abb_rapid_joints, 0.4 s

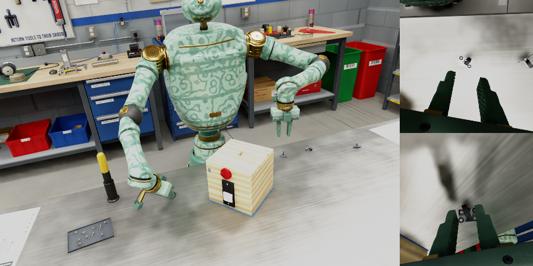R joints 61 32 -60 41 129 -120 87, 484 -308 27, -42 38 -82, -68 -73 0, 24. L joints 62 58 -75 125 100 -106 -96, 370 239 115, -1 -1 -100, 26 97 -1, 31. Torso joints 329. Base. Camera 1366 -355 730, -87 19 -46, 26 96 -9
T_ROB_R: MoveAbsJ [60.9,32.0,-59.9,41.1,129.5,-120.3,86.6], vmax, fine, tool0;
T_ROB_R: g_MoveTo 24.0;
T_ROB_L: MoveAbsJ [62.1,57.6,-74.9,124.9,100.2,-106.3,-95.9], vmax, fine, tool0;
T_ROB_L: g_MoveTo 30.8;
Set_torso [329.2];
Set_base [0.0,0.0,0.0];

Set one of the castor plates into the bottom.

T_ROB_R: MoveAbsJ [59.4,31.7,-59.8,41.8,128.1,-118.2,85.7], vmax, fine, tool0;
